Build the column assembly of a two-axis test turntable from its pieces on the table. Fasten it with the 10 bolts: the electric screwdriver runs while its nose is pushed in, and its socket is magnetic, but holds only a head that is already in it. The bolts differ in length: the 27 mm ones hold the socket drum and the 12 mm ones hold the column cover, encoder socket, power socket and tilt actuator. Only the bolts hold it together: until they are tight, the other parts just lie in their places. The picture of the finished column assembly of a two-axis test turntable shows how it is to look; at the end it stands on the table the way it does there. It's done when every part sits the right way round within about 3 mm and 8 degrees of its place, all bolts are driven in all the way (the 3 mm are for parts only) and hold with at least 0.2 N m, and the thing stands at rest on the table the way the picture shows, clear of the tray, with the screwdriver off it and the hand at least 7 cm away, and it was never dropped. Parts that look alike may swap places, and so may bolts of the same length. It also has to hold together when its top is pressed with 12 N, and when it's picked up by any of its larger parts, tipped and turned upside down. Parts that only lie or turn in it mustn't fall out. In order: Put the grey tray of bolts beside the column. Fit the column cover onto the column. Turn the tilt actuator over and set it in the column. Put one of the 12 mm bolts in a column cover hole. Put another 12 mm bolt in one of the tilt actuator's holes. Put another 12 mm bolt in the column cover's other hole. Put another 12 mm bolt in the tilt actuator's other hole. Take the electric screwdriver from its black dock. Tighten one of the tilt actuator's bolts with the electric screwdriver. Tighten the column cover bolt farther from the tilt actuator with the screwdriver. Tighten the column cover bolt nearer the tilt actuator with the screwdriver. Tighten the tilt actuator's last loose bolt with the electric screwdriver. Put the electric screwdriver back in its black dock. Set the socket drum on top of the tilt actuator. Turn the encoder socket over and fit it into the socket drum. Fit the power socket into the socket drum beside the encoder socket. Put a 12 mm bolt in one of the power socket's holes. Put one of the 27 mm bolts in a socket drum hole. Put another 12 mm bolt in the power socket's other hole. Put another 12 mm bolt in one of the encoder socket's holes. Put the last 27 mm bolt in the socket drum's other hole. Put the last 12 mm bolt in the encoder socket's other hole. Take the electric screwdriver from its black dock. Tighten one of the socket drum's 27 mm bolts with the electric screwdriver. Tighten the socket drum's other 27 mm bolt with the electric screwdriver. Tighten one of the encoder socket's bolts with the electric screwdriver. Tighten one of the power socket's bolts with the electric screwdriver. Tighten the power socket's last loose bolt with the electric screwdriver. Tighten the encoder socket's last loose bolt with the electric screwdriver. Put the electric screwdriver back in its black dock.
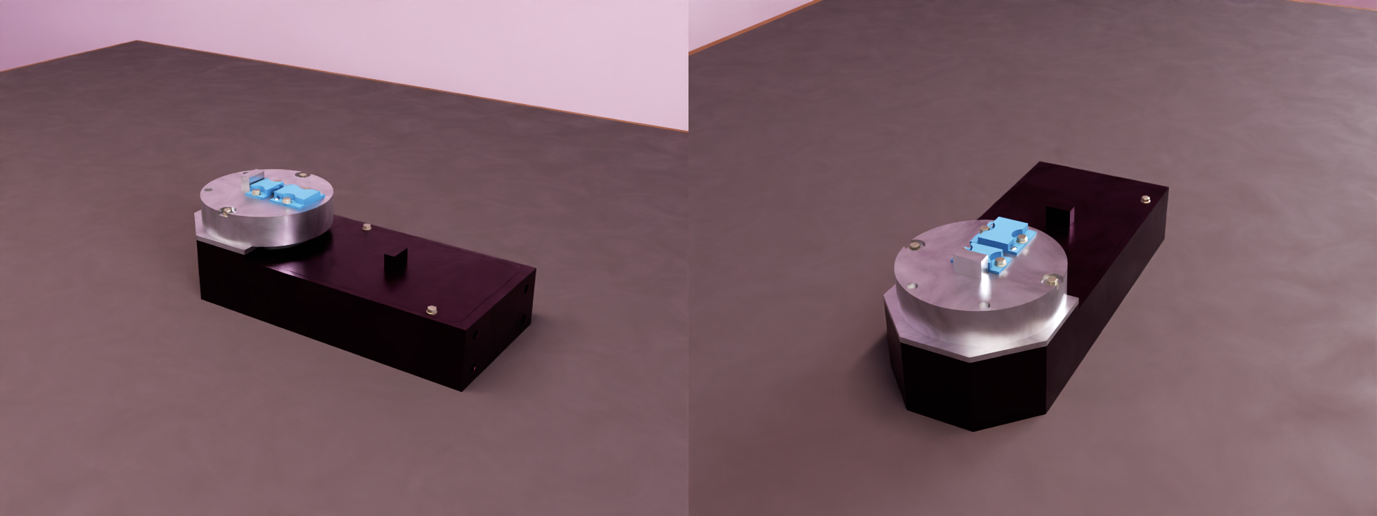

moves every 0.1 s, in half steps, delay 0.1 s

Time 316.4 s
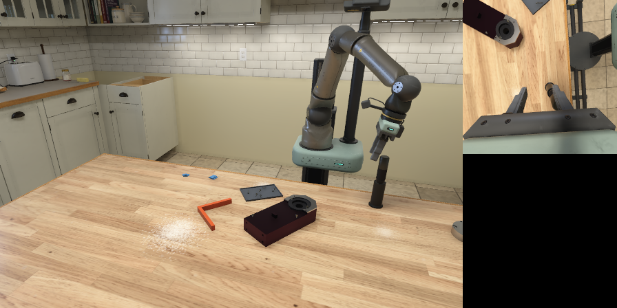C523 R620599489484599505534500594052e605509569

R545502518494500479500
R528508511497500486500
R513506507498500492500
hold
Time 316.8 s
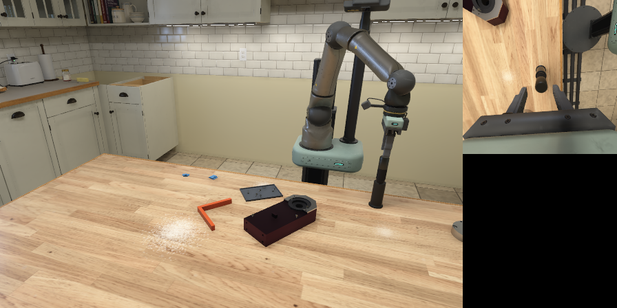C523 R629599493499600501533500594052e605507573

R500502500
hold
R500500500
hold
